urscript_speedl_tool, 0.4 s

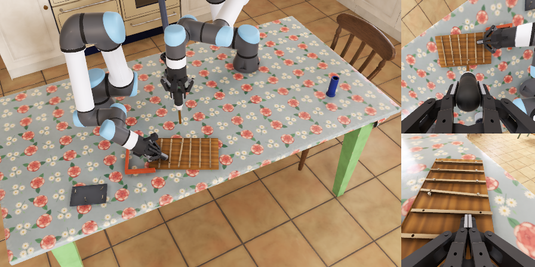R -188 1358 1125, 77 64 0, 1 -1 -100, 0. L -106 1075 1216, -1 100 -4, -100 -1 9, 35. Camera 2151, -1 73 68, 100 1 0

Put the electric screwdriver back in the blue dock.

speedl(in_tool([-0.001, 0.000, -0.001, 0.00, 0.00, 0.00]), a=5) # right
rq_move(255) # right
speedl(in_tool([-0.091, -0.164, -0.037, 0.00, 0.01, 0.05]), a=5) # left
rq_move(179) # left
